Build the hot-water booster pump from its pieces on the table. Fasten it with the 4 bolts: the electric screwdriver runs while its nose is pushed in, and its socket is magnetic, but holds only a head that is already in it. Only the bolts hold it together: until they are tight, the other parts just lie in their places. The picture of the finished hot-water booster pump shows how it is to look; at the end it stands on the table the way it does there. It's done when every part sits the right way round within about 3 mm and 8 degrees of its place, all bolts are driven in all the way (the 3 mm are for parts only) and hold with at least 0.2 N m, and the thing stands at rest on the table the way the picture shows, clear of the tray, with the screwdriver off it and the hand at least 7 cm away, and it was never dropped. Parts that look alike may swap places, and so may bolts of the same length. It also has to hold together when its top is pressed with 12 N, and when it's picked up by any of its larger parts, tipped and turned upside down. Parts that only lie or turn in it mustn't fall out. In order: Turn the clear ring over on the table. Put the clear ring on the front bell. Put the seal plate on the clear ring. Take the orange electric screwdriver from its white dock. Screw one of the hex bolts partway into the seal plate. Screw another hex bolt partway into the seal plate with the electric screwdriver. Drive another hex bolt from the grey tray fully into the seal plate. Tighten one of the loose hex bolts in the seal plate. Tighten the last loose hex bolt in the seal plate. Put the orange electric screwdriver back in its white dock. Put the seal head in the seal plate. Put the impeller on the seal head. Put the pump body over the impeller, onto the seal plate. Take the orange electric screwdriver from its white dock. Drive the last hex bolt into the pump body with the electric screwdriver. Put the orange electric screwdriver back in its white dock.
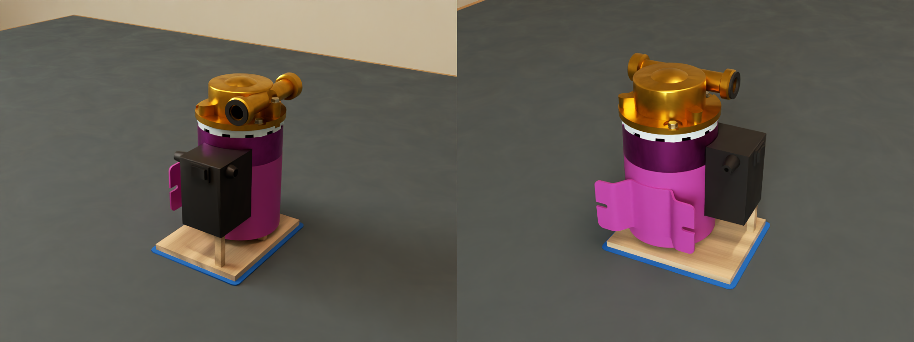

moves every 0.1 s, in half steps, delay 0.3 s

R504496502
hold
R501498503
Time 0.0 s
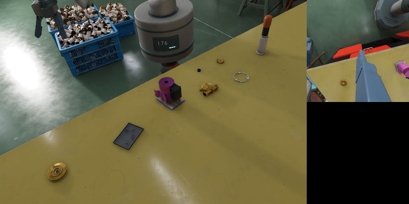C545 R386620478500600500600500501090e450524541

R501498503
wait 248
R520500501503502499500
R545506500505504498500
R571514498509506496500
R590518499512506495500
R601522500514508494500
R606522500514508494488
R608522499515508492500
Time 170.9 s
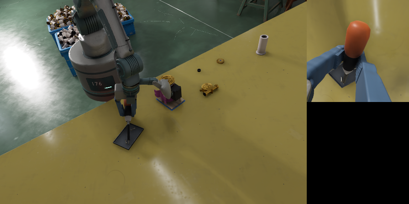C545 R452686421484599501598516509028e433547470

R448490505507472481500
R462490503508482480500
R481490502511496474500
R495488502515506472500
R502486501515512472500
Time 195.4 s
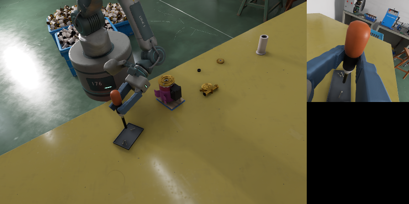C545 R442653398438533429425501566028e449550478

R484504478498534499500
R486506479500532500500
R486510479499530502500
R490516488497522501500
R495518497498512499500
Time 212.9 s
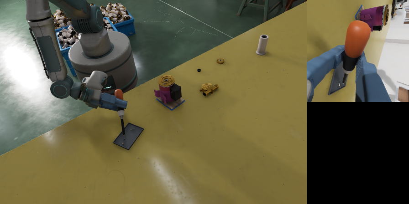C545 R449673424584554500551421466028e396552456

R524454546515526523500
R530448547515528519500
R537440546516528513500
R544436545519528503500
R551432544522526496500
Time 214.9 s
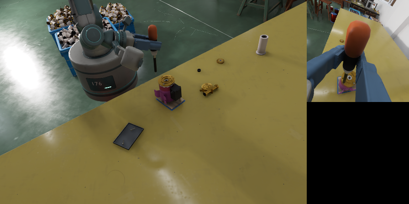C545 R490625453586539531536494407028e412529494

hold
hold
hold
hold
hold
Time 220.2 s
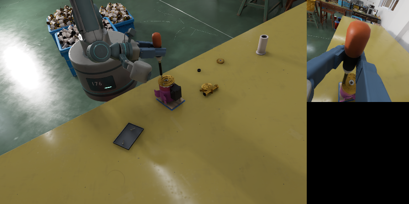C545 R493633453587534537539500408028e417535482

hold
hold
hold
hold
hold
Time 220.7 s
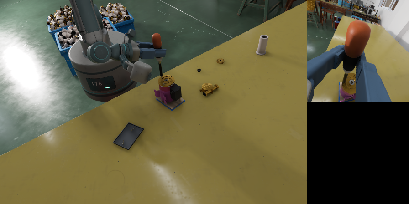C545 R493634453587534537539500408028e417535482

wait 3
R499492502
hold
R497496501
R497500501
R497500501
R498500504
R498500504
R498500504
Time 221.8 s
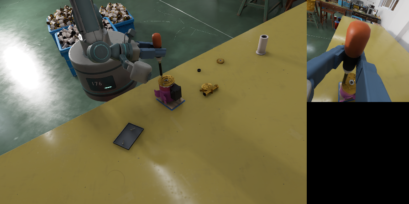C545 R493634453587534537539500408028e417535482

R497500501
R497500501
R497500501
hold
R499496502
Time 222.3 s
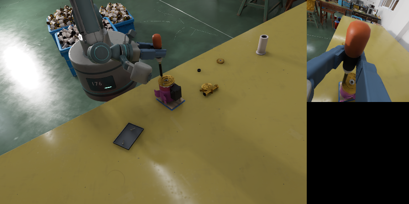C545 R493635453587534537539500408028e418536481

hold
hold
R496496503
hold
hold
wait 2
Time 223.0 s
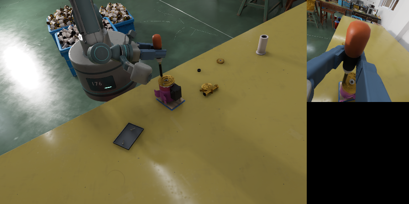C545 R493635453587534537539500408028e418536481

hold
R499498502
R499502502
R499504502
R498506504
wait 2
R499504502
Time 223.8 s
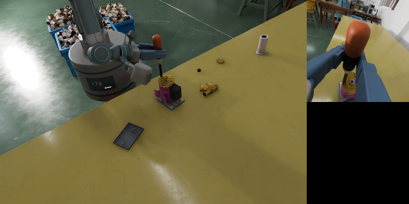C545 R493635453587534537539500408028e418536480

hold
hold
hold
R499504502
hold
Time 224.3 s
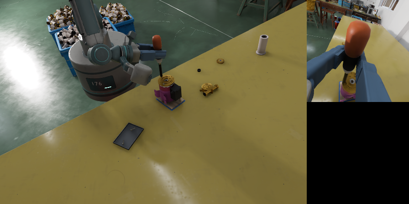C545 R493636453587534537539500408028e418536480

R499504502
hold
R499506502
hold
hold
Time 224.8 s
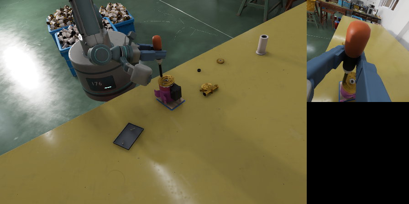C545 R493636453587534537539500408028e418537480

hold
hold
hold
hold
hold
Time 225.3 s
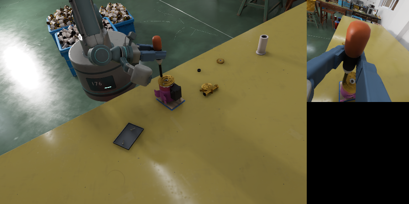C545 R493636453587533537539500408028e418537479

hold
hold
hold
hold
R499496502
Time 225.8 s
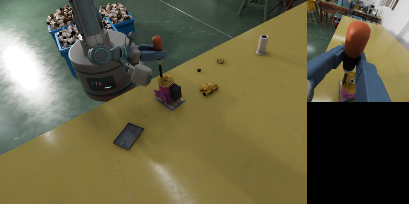C545 R493636453587533537539500408028e418537479

R499488502
R498484504
R498480504
hold
hold
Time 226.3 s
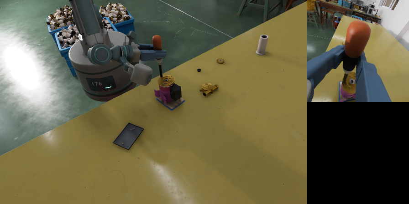C545 R493636453587534537539500408028e418536480

hold
hold
hold
hold
hold
hold
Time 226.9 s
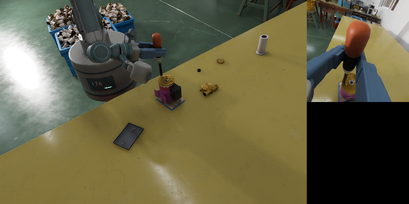C545 R493634453587534537539500408028e417535482

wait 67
R497492501500498500500
R494478499498494504500
R488472496495486506500
R483482494491476509500
R480496487488468510500
R479506485487466511500
R478508486487466511500
R477508488487464511500
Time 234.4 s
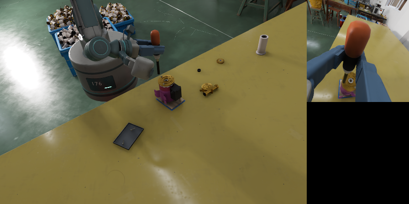C545 R491630452581539544548498413028e417535483

R477508488488464510500
R478510486488464510500
R478510486488464510500
R475510487489464508500
R475508487491464509500
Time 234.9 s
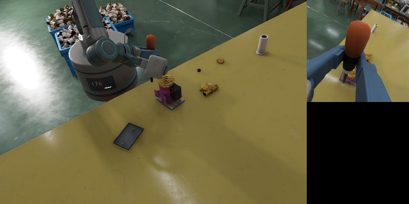C545 R486633448558552562575495434028e421539476

R476508485491464509500
R479508485492464507500
R478508486492464507500
R476508485492462507500
R476506485492462507500
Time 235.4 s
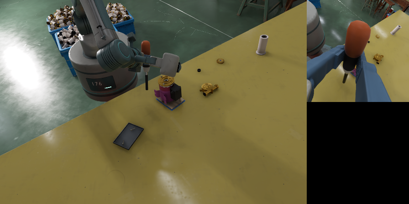C545 R480636443530563572593498463028e427545470

R477506484493462505500
R477506484495462506500
R477508484495462506500
R477508484495462506500
R477508484495462506500
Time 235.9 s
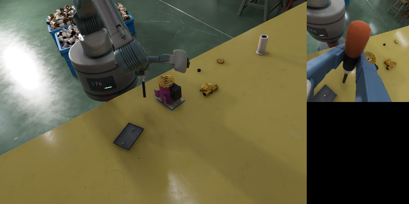C545 R474639439501569572600502497028e433551466

R478508482496462507500
R478508482496462507500
R478506482496462507500
R480504483496462507500
R479506480496462507500
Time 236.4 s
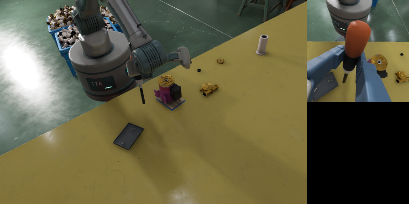C545 R468642433472571564594508532028e441556464

R479506480499462506500
R478506482499462506500
R478506482499462506500
R481506481498462508500
R481504479500462509500
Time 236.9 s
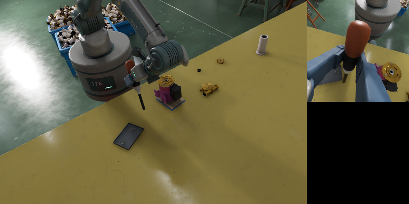C545 R463645428447570548576514563028e446558465

R481504479500462509500
R479504480501462507500
R481504481501462507500
R481504479500462509500
R481504479500462509500
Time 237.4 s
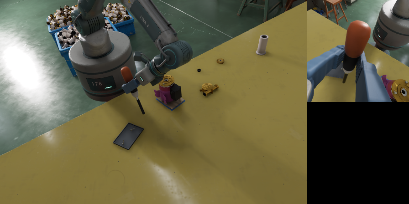C545 R458647422429565526548519586028e451559468

R481506479502462510500
R481506479502462510500
R484506478502462510500
R485504481502462510500
R485504481502464510500
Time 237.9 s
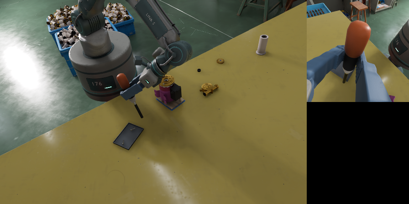C545 R453650416419558499513520597028e452557472

R484504478502464510500
R484504478503464513500
R486504479503464513500
R486504479503464513500
R485504481501464512500
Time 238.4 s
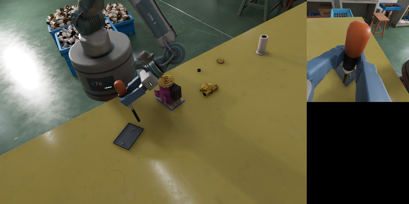C545 R449652409419551472477517596028e453554476

R487504482500464513500
R487506482502464514500
R488506480502464514500
R487506482502464514500
R489508486500468513500
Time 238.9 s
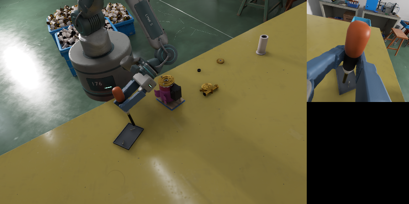C545 R446654403427541446444510582028e452552478

R494514490500476509500
R496516495502486505500
R496510500
hold
R499496502
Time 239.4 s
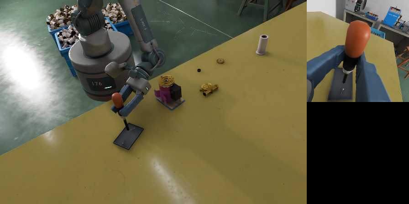C545 R443658399442534426422501562028e450551477

hold
hold
hold
hold
hold
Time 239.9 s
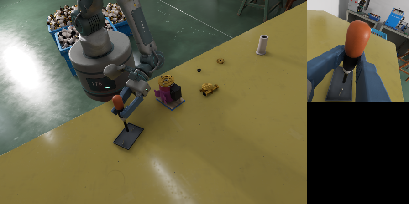C545 R443659398443534425420500560028e451552477

hold
hold
hold
hold
R498496504498500499500
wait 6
R500498504
R503498508
R503498511
R503498511
R503498511
R505498512498500499500
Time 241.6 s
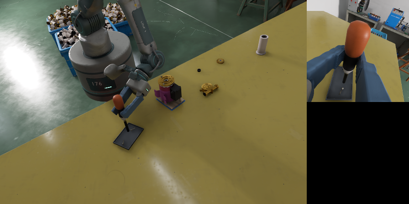C545 R443659399443534425420500560028e451552477

R503498511
R503500511
R502502510
R501504507
R498504504
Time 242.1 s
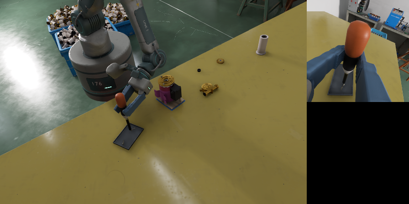C545 R445660401443533425420501560028e453552478

hold
R499500502
hold
R499500502
hold
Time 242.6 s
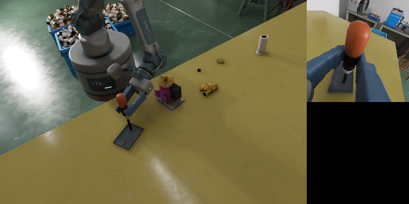C545 R445662402443533425420501560028e454554478

R497500501
R496500503
R499496502
R499496502
hold
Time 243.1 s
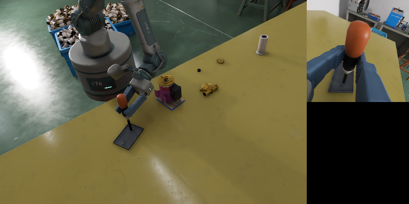C545 R446662402443533425420501560028e454554477

hold
hold
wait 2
R499496502500508500500
R503498504500522500500
R508500506500532500500
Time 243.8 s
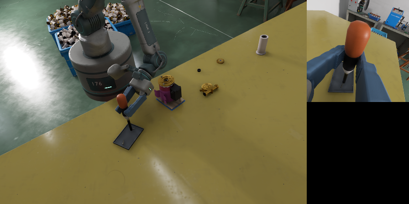C545 R446662402443533425420501560028e454554477

R512498508498536499500
R512498508498536499500
R512498506500536500500
R512498506500532500500
R514498507500520500500
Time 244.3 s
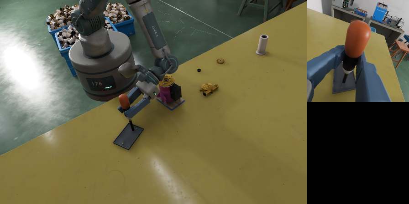C545 R448662403427533441437501578028e458559475

R512496506498508499500
R507492504
R495492502501506494500
R480494499506514485500
R471498499507520477500
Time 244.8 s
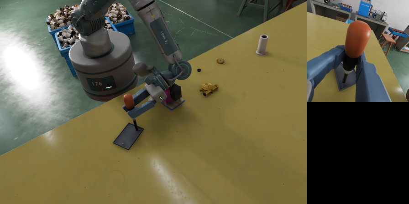C545 R452662405416533456454501589028e462566472

R470502498509522473500
R470504498511524474500
R470504498511524474500
R471506499514524473500
R472508501514524473500
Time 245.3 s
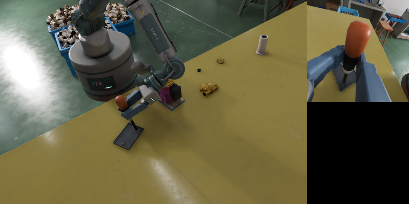C545 R446663404418549472469501595028e456562470

R473512500515524474500
R473512500515522474500
R474512498517522475500
R476512499519522476500
R476514499522520475500
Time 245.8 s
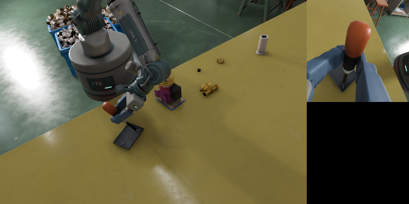C545 R439666403429570498490492599028e446559464

R476514499522520475500
R478516500521520477500
R479518501523518478500
R481520502523516478500
R482520500524516476500
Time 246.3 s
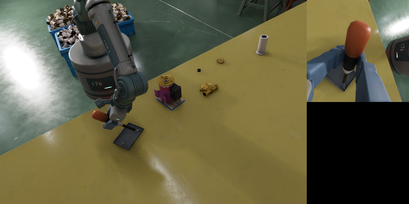C545 R433671402448582526506473596028e435561456

R484520501524516479500
R487518500524514479500
R490512502517510484500
R493504501508504493500
hold
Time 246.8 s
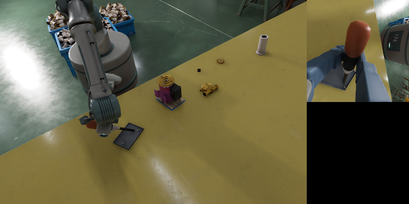C545 R429677402471581551512450586028e426569446

hold
hold
R499496502
hold
R499498502
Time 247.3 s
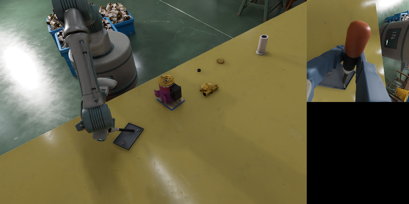C545 R428678402477579556511445583028e423574442

R499500502
hold
R499500502
hold
R499496502
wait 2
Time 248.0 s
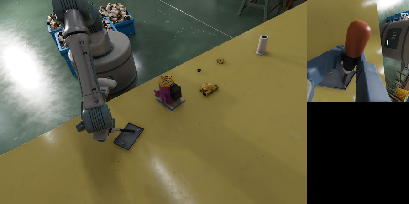C545 R428679402477579556511445583028e423574442

hold
R497496501
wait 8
R501496503
R506498505
R509498505
R509500505501498498500
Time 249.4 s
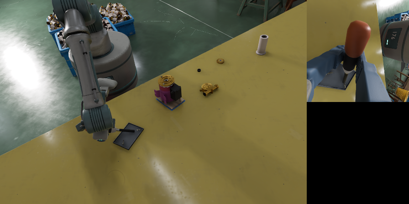C545 R428679402477579556511445583028e423574442

R505502503502498496500
R503502504500500496500
R501502503500500496500
R501504503500500496500
R501504503501500494500
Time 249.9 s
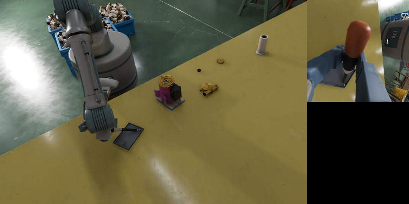C545 R430680402478579557509444582028e424575442

R499504502501500494500
R499502502500500496500
R501504503500500496500
R501506503495498493500
R499508502489494490500
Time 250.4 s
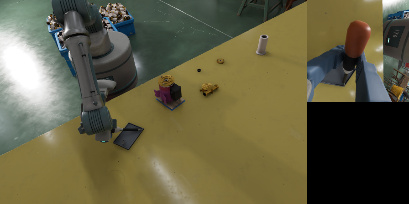C545 R431681403483580558505442581028e423575441

R498508499481492488500
R498508499475488487500
R498508499471486487500
R498506499469486491500
R501504498469486491500
